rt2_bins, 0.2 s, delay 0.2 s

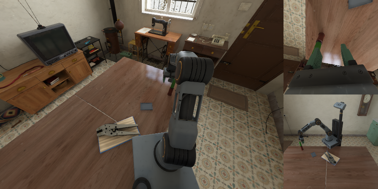R 555 -133 244, 3 -1 -100, 17 99 0, 56. Base. Camera 15 156 779, 61 -8 -78, -13 -99 0

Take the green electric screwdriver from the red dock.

0 135 107 130 128 130 93 104 128 128 128
